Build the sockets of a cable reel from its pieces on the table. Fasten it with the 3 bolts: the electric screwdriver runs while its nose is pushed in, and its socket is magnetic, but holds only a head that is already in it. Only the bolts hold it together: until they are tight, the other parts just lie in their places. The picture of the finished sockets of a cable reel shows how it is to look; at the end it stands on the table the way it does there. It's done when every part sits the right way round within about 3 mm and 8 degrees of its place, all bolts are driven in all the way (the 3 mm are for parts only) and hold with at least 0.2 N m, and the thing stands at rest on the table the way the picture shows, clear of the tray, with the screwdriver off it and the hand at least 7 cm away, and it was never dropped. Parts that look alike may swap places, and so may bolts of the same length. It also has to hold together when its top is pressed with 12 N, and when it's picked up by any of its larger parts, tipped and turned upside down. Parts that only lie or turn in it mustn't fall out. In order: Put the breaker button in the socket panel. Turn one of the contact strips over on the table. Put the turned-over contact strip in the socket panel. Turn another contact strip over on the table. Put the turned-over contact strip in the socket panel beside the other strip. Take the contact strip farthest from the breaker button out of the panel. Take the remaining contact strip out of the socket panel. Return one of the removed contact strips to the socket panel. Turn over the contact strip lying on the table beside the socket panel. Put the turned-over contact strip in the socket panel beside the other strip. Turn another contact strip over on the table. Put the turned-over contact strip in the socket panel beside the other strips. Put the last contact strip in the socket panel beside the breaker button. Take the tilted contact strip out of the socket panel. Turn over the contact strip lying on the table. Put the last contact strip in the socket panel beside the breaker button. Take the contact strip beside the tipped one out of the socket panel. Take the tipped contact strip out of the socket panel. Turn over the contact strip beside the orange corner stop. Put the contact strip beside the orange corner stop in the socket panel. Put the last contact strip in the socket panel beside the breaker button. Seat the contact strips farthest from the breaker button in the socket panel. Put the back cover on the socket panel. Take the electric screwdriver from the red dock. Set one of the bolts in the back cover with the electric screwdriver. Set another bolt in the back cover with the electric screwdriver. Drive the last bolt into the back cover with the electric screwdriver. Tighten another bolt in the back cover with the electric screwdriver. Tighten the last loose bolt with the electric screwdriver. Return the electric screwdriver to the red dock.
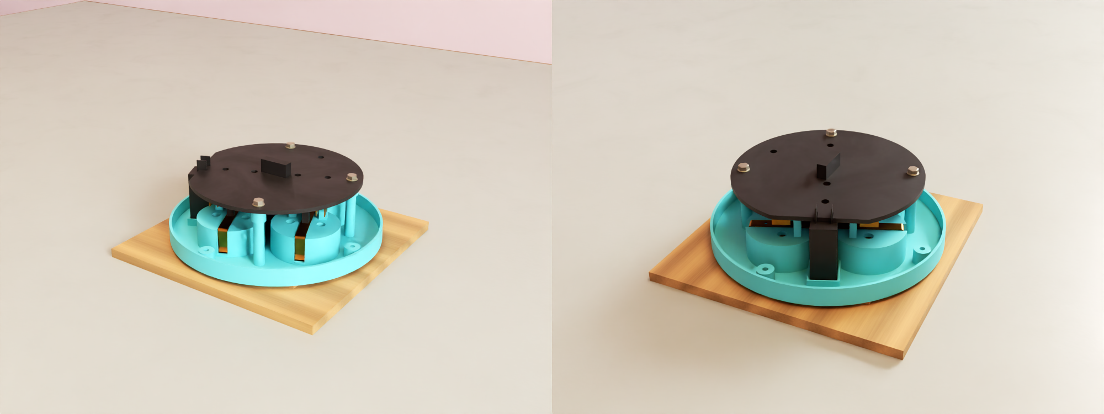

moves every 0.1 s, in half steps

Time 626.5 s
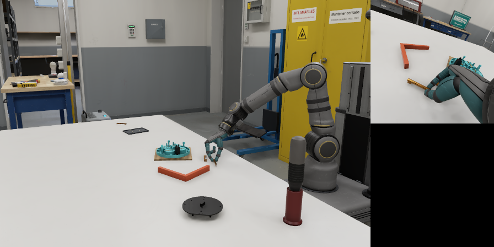C513 R523603557502590456400501499000t513532603i514547604m506537554e611523554

hold
hold
Ri500496499
Rt501503499
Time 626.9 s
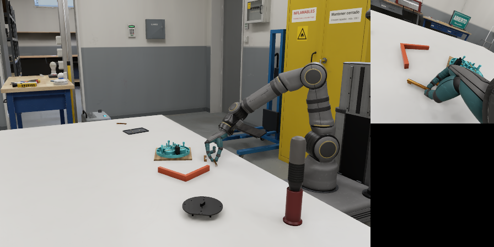C513 R523603557502590456400501499000t513532603i514547604m506537554e611523554

hold
hold
R500496500
R499484503t500504499
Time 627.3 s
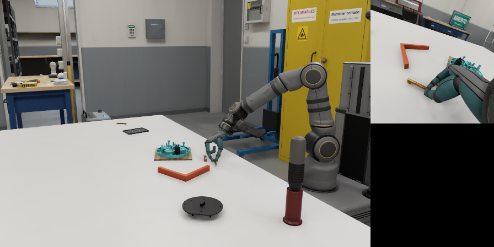C513 R523602557502590456400501499000t513532604i514547604m506537554e611523554

R499466503
R502442504
R503424501
R501414502
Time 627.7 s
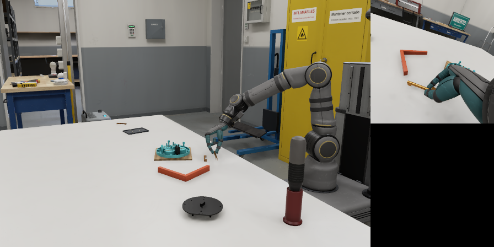C513 R523593558502590456400501499000t513532604i514547604m506537554e615522554

R500418500
R498434501t501504499
R500454500
R500476500i501496499
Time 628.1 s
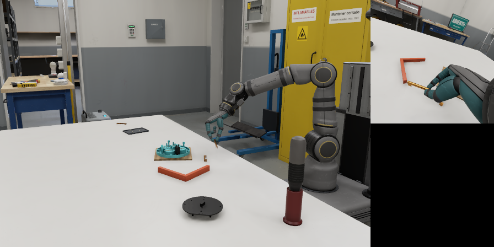C513 R523582558502590456400501499000t513532604i514547604m506537554e620522554

hold
Ri501495498
hold
hold
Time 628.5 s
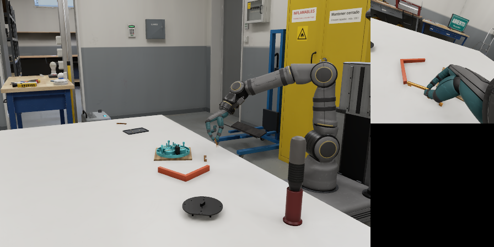C513 R523582558502590456400501499000t513532604i514546604m506537554e620522554

hold
hold
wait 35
Ri500496499
hold
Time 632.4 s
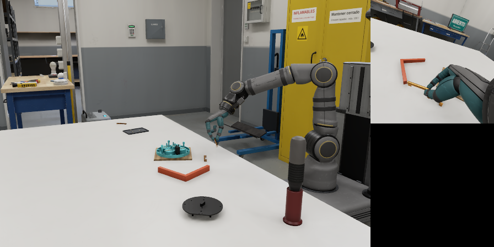C513 R523582558502590456400501499000t513532604i514546604m506537554e620522554

hold
hold
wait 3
R496498502i501495498
R488498507502508499500
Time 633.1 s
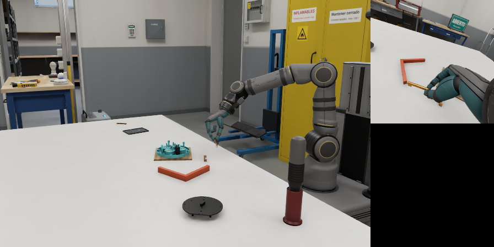C513 R523582558502590456400501499000t513532604i514546604m506537554e620522554

R476498516502518499500
R463500530503532501500t501505499
R449500544504546500500
R436500554504558500500
